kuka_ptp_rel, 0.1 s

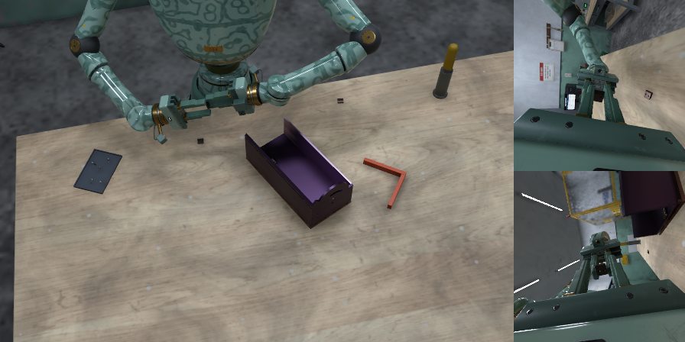R joints 29 34 -62 87 -33 62 -54, 372 -9 162, 1 97 26, 0 26 -97, 35. L joints 50 48 -82 112 140 -27 6, 349 10 166, 0 -97 -26, 4 26 -96, 19. Torso joints 349. Base. Camera 1641 265 1621, -58 -6 -81, -6 100 -3

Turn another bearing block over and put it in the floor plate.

R: GRIP(31.9)
L: GRIP(8.6)
